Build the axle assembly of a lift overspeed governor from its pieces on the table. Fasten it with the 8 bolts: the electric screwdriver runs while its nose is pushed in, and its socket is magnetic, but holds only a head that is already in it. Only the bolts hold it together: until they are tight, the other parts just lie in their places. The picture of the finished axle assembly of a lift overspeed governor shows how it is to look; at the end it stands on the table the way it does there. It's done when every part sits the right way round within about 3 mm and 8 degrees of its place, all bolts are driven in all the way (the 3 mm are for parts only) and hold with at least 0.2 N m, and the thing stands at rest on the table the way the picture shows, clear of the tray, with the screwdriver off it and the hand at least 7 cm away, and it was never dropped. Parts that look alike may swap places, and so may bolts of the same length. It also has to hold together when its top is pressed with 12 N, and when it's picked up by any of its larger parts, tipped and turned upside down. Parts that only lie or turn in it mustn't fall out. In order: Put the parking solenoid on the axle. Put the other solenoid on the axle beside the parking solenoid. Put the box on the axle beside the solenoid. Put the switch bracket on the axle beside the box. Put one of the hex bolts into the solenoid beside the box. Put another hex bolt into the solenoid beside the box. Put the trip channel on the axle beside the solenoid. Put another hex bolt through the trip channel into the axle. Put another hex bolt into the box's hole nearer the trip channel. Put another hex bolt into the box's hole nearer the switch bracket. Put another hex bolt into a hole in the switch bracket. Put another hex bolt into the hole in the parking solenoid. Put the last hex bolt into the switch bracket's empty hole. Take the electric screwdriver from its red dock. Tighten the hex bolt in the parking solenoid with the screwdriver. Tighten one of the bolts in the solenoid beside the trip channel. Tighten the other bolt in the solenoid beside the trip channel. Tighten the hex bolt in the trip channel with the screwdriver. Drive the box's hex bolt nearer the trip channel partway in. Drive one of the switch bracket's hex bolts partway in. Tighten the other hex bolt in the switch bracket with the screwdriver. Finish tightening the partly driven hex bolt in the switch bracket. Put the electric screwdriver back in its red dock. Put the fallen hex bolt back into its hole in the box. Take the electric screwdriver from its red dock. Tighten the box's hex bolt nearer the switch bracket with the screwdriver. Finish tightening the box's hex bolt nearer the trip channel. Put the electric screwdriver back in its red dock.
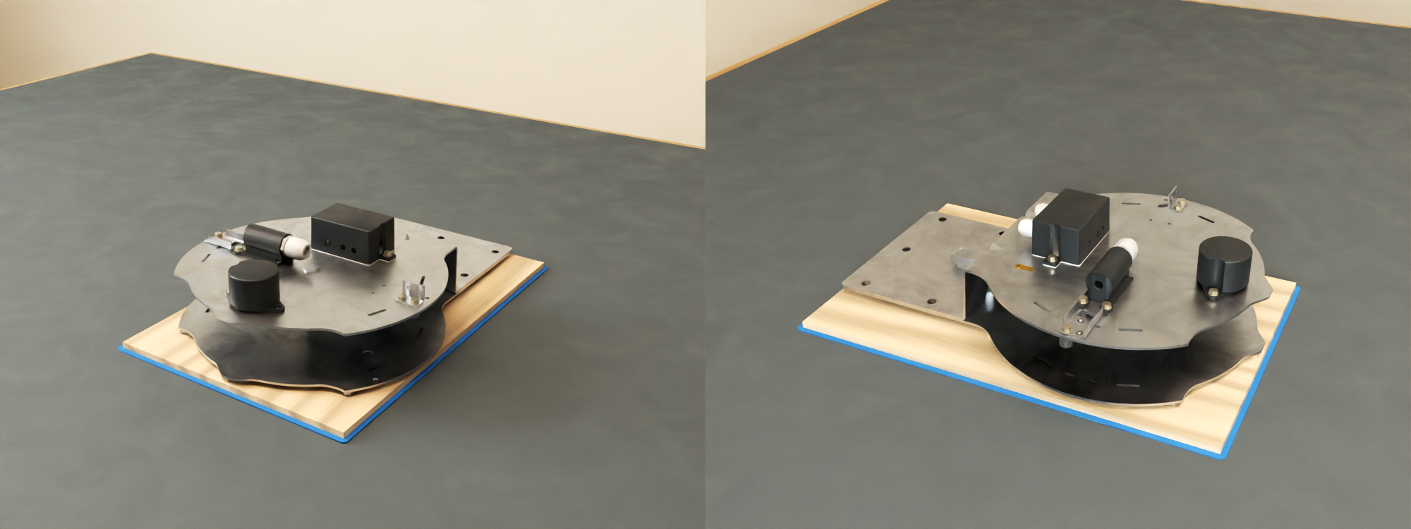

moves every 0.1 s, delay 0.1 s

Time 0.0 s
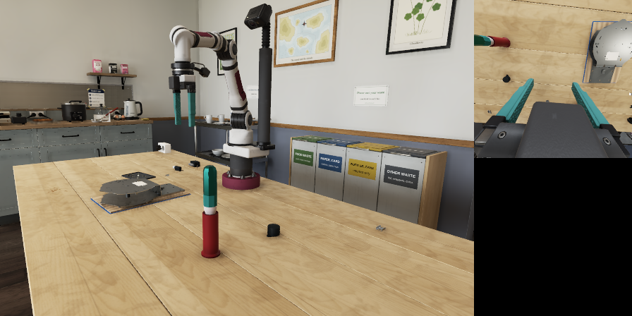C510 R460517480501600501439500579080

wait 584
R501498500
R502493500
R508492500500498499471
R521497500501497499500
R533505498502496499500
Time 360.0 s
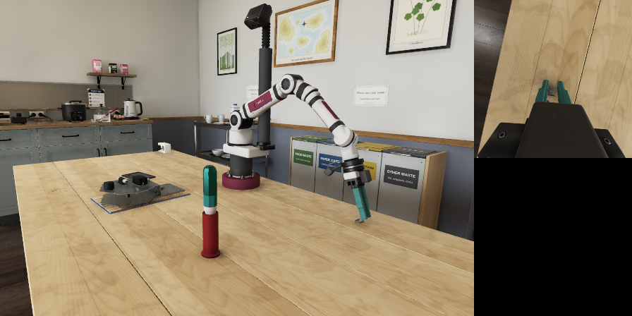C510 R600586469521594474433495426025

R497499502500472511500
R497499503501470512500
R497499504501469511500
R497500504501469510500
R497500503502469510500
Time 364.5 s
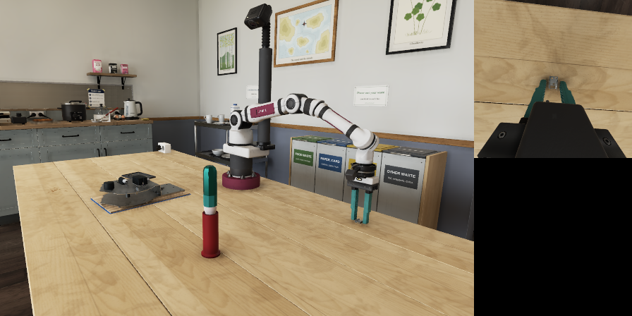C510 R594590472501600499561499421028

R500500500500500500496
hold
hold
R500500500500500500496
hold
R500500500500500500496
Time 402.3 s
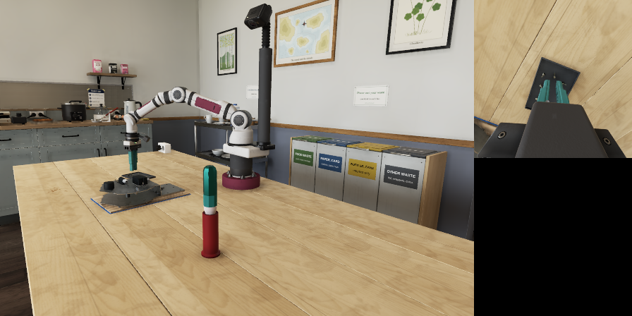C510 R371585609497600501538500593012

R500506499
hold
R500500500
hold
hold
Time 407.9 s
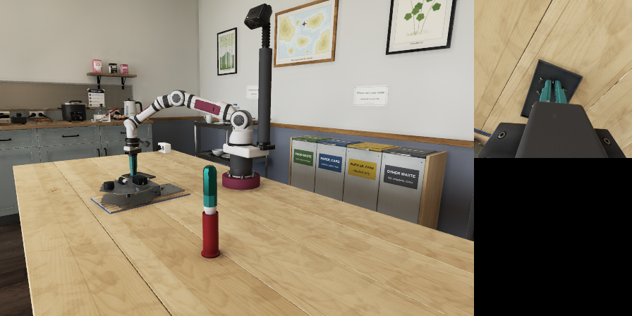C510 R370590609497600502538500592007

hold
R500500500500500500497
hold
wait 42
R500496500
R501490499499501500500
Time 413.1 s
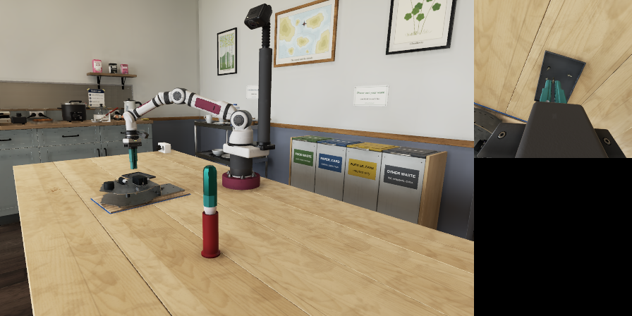C510 R373579603504599487550509586006

R522483453476518485500
R520485450475518484500
R517486447474517483500
R512488446473516482500
R507489446473516482500
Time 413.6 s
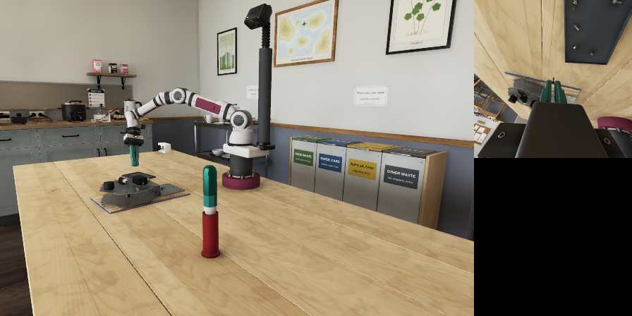C510 R382570581517584449576521561006

R500491446472515482500
R493494446471514481500
R489497449471513482500
R489501452471512483500
R491507463476510486500
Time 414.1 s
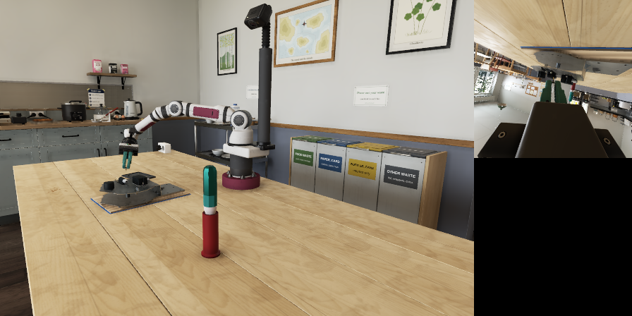C510 R381566551520538410596513526006

R493512476482508489500
R496512487489505494500
R499510494
R500506497
hold
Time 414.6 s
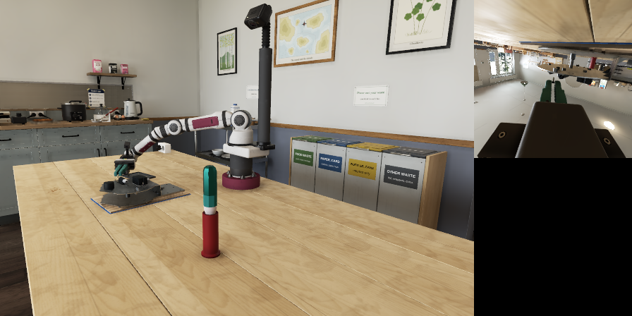C510 R378570540513509401599502514006

hold
hold
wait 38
R500501500
hold
R501502501
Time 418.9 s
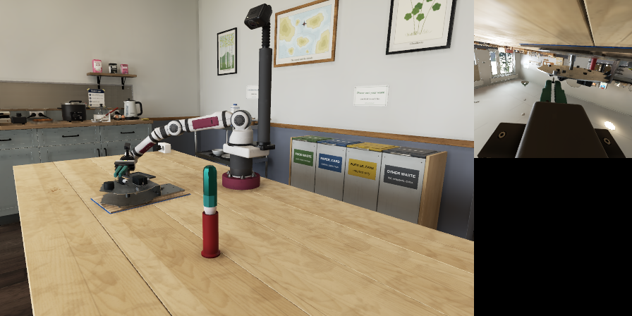C510 R378571539513509401599502513006

R501503500
R501503500
R501502500
R500502500
R500502500
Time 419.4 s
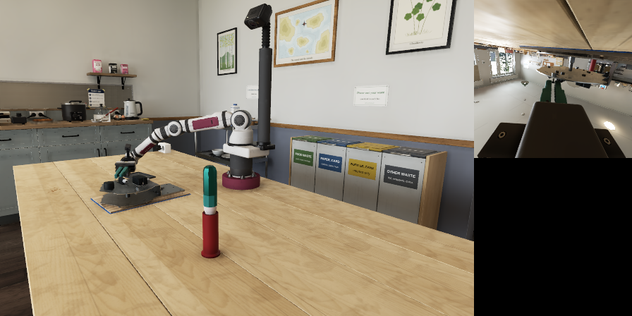C510 R378572540513509401599502513006

R500503500
hold
hold
hold
hold
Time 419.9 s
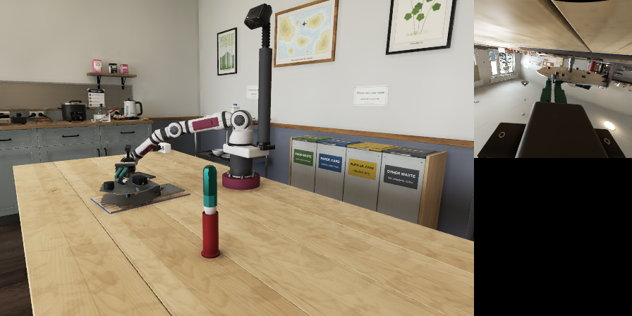C510 R378573540513509401599502513006

hold
hold
hold
R500499500
hold
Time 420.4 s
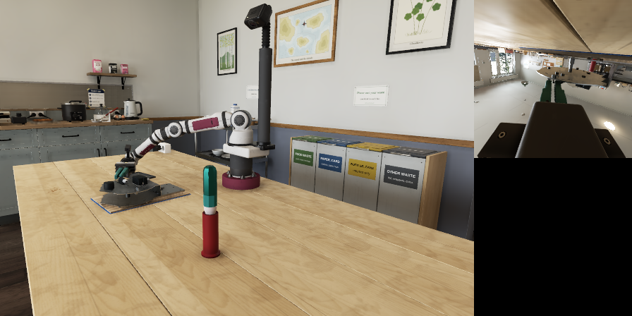C510 R378573540513509401599502513006

hold
hold
hold
hold
hold
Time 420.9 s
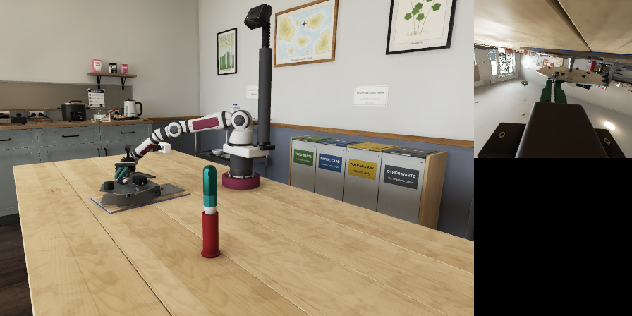C510 R378573540513509401599502513006

hold
hold
hold
hold
hold
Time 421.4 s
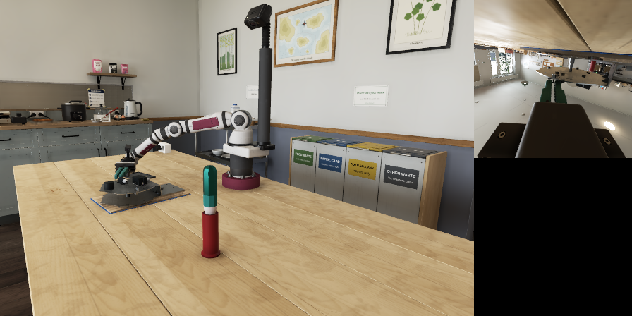C510 R378573540513509401599502513006

hold
hold
hold
hold
hold
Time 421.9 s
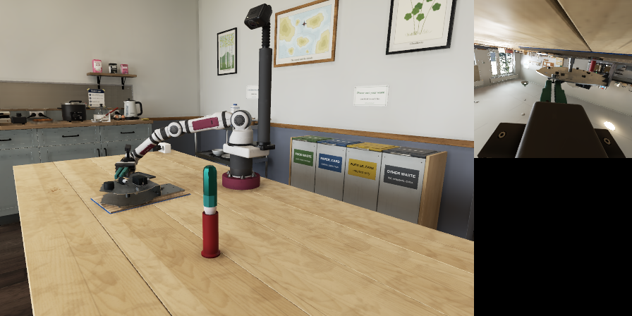C510 R378573540513509401599502513006

hold
hold
hold
hold
hold
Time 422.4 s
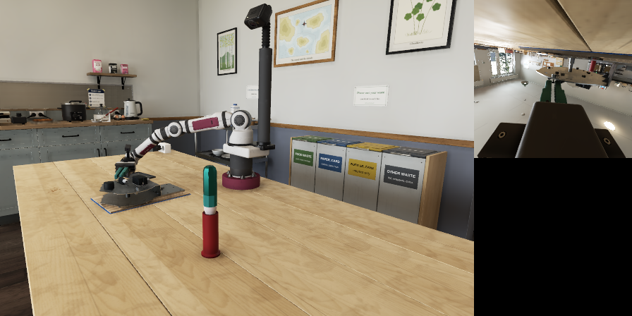C510 R378573540513509401599502513006

hold
hold
hold
hold
hold
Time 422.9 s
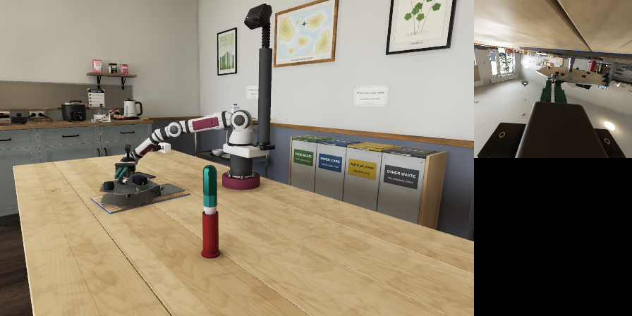C510 R378573540513509401599502513006

hold
hold
hold
hold
R500500500500500500504
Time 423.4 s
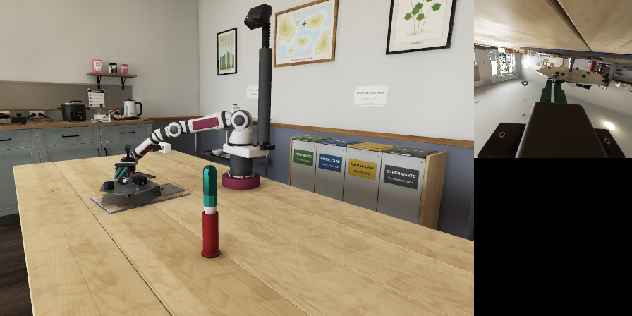C510 R378573540513509401599502513006

hold
hold
hold
hold
hold
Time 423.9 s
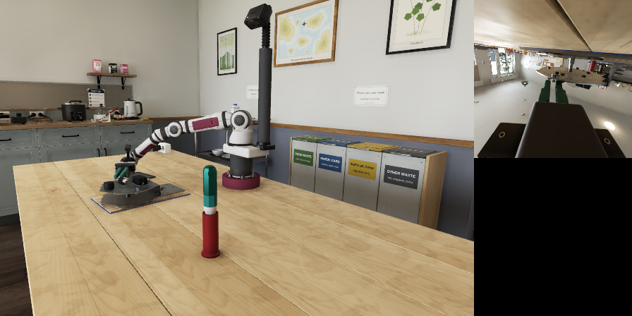C510 R378573540513509401599502513010

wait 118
R500498500
R499493500
R500490501502500504500
R501490502507499510500
R500492505511497517500
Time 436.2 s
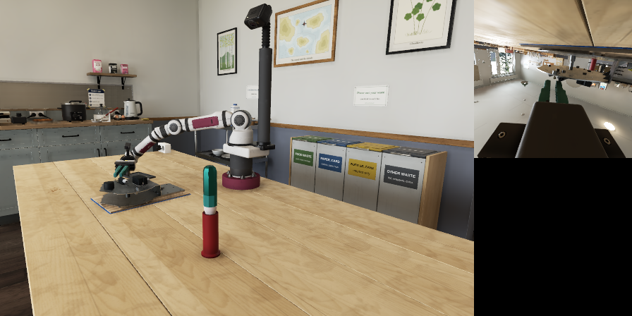C510 R378571540513510401599503513010

R500494508515494523500
R500496511517492526504
R500497513519490527500
R500498515519487527500
R500500516520485526500
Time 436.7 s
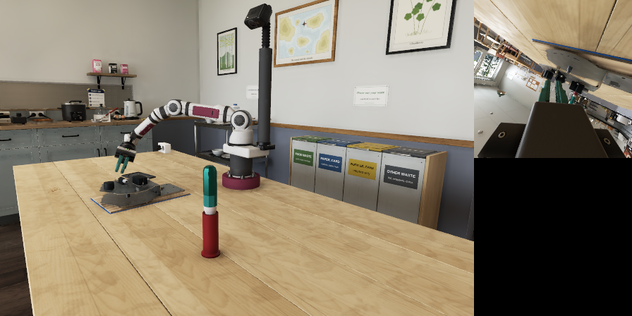C510 R379567544511542410588538529010

R500500517520484524500
R500500518520482523500
R500501519520481521500
R499502519520479520500
R499503519520478518500
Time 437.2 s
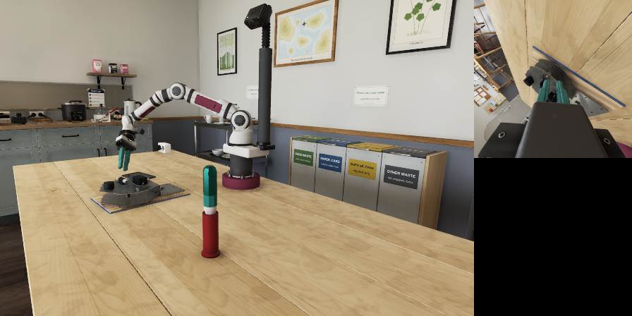C510 R380567552509575434551553568014

R499503519521477516500
R500502519522477514500
R500502519524477512500
R501503518525477510500
R501504516527479508500
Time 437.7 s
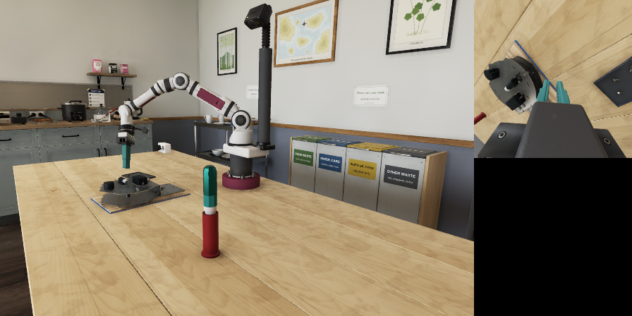C510 R381569562504596471503529596014

R501503516529480506500
R501503516529480503500
R500503517528479501500
R500504519525476499500
R500505521522473496500
